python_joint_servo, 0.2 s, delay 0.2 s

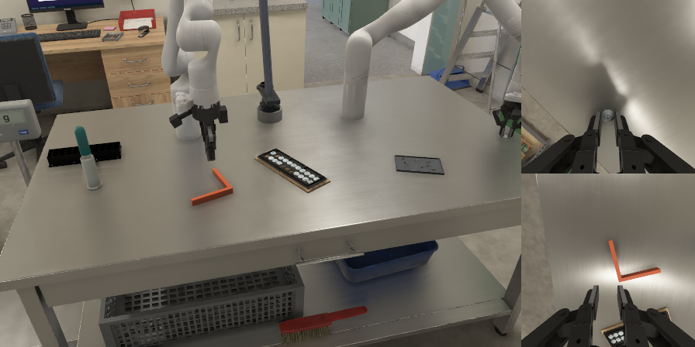R joints 22 28 26 96 -14 59 -81, 518 -289 181, 0 0 -100, -100 -2 0, 27. L joints -62 52 -12 81 13 48 83, 373 792 26, 0 0 -100, -59 -81 0, 18. Camera 1579 -364 778, -82 17 -54, 21 98 -2
right.servo_j([0.390, 0.497, 0.448, 1.674, -0.244, 1.021, -1.409])
right.gripper.move(0.027)
left.servo_j([-1.090, 0.913, -0.204, 1.414, 0.219, 0.840, 1.443])
left.gripper.move(0.018)

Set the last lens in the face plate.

right.servo_j([0.168, 0.401, 0.277, 1.715, -0.128, 1.025, -1.095])
right.gripper.move(0.064)
left.servo_j([-1.075, 0.801, -0.243, 1.576, 0.244, 0.796, 1.483])
left.gripper.move(0.013)
